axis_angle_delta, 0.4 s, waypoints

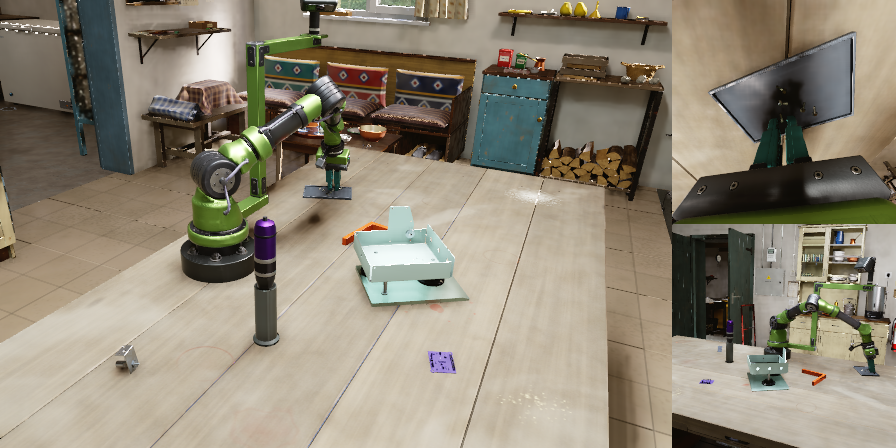R 27 563 779, -6 26 -96, -98 -21 0, 12. Camera 668 -895 1361, -36 84 -41, 91 41 4

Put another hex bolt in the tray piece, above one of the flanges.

position: 0.0 0.0 0.0; gripper: 0.0
